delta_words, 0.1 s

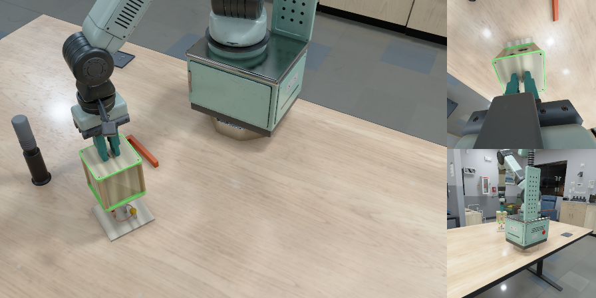R -227 681 691, 0 100 0, 83 0 56, 16. Camera 893, 1 70 72, 100 -1 0

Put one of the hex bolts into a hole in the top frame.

R left 2 up 14 away 8 close 4
